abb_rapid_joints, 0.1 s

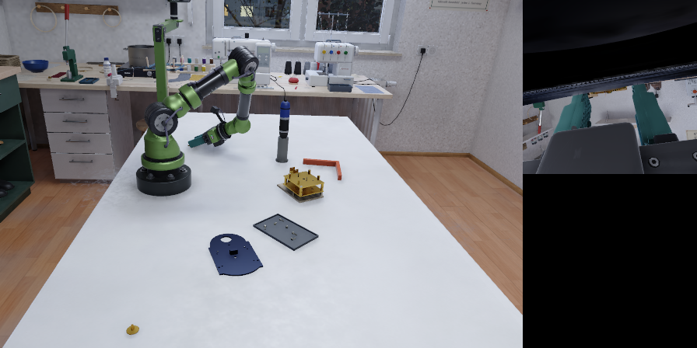R joints -21 55 34 113 23 62 19, 63 357 20, -83 32 -45, -36 -93 0, 45. Camera 222 -1189 571, 7 91 -41, 100 -5 4
MoveAbsJ [-21.1,55.0,33.7,112.7,22.7,61.7,18.9], vmax, fine, tool0;
g_MoveTo 44.8;

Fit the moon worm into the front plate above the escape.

g_MoveTo 41.8;
